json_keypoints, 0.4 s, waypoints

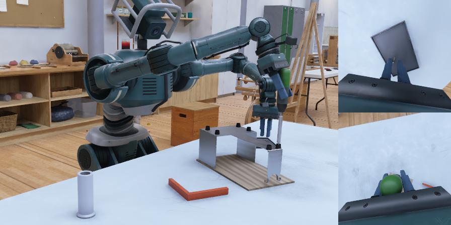R 675 -63 288, 47 4 -88, 9 -100 1, 32. L 410 359 41, 0 0 -100, -99 -14 0, 15. Base. Camera 1180 -1194 465, -63 75 -20, 76 65 2
{"right": {"points": [619.0, -67.2, 393.6, 672.8, -36.6, 287.5, 677.7, -88.6, 287.8]}, "left": {"points": [409.9, 359.5, 161.5, 392.5, 356.9, 41.5, 427.2, 361.8, 41.4]}, "base": [0.0, 0.0, 0.000]}

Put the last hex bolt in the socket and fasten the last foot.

{"right": {"points": [618.9, -67.2, 389.9, 674.2, -52.6, 284.0, 676.1, -72.5, 284.1]}, "left": {"points": [412.3, 359.3, 144.8, 394.9, 356.7, 24.8, 429.6, 361.7, 24.8]}, "base": [-0.1, 0.1, 0.000]}
